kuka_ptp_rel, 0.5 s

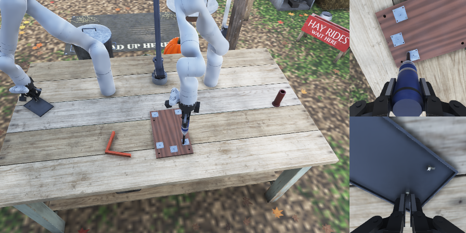R joints -72 40 11 111 2 32 73, 97 -744 792, -14 1 -99, -11 -99 1, 6. L joints 57 39 49 80 -29 73 -80, 515 67 974, 2 1 -100, -96 29 -1, 34. Camera 1171 -114 1844, -61 12 -78, 15 99 3

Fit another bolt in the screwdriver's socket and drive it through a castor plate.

R: PTP_REL {A1 -0.05, A2 0.54, A3 -0.07, A4 0.17, A5 -0.04, A6 -0.70, A7 -0.04}
R: GRIP(8.0)
L: PTP_REL {A1 0.01, A2 0.12, A3 -0.08, A4 0.27, A5 -0.09, A6 -0.35, A7 0.08}
L: GRIP(0.5)
